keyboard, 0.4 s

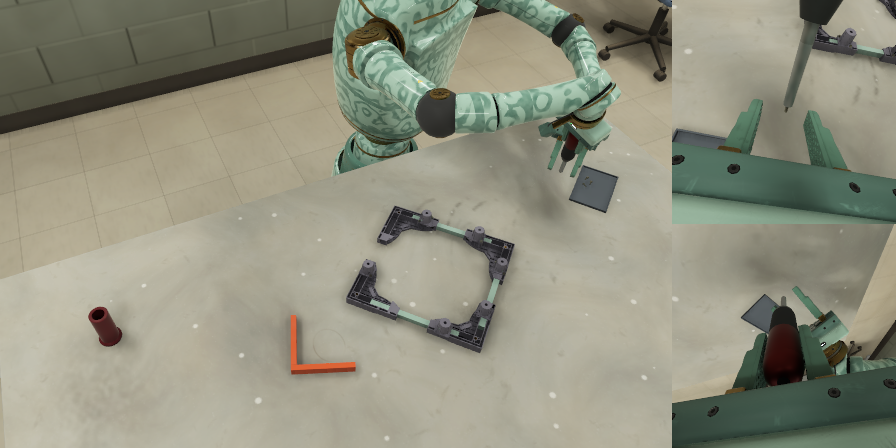R 531 838 980, 20 90 38, -55 -22 81, 32. L 569 985 1051, -38 61 -70, -88 0 48, 46. Base. Camera 1086, 0 75 66, 100 0 0

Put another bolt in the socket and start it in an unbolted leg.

R> a1 r4 s2 x32 L> d2 r3 w4
